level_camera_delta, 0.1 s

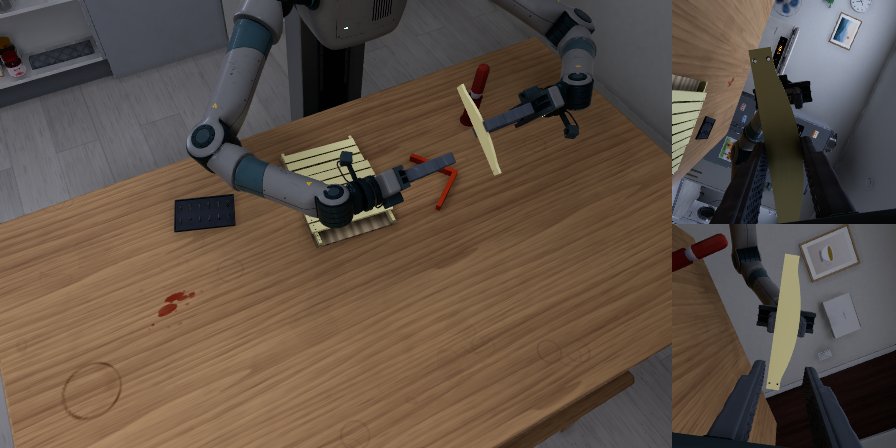R 244 891 776, 89 0 46, 23 -86 -45, 41. L 342 874 862, -89 0 -46, 23 -86 -45, 36. Base. Camera 1133, 2 82 57, 100 -2 0

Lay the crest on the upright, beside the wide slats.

R510505499500500500491 L500500500500500500496 B500500500
